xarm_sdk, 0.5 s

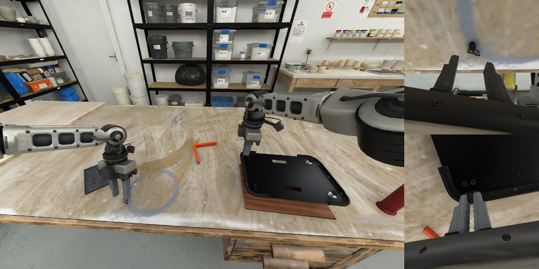R 581 -47 115, 0 0 -100, -99 -12 0, 8. L 330 359 47, -36 -8 -93, -3 -99 10, 39. Base. Head 14 34. Camera 126 21 482, 80 20 -56, 24 -97 0
right.set_servo_cartesian([580.8, -47.5, 115.0, -179.8, -0.1, -82.9])
right.set_gripper_position(62)
left.set_servo_cartesian([329.7, 358.6, 47.3, 174.0, 20.7, -3.6])
left.set_gripper_position(303)
base.move(0.0, 0.0, 0.0)
head.move(14.0, 34.1)

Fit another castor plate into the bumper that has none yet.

right.set_servo_cartesian([584.1, -68.0, 105.0, -179.8, 4.0, -82.9])
right.set_gripper_position(57)
left.set_servo_cartesian([329.6, 358.6, 47.3, 174.0, 20.7, -3.6])
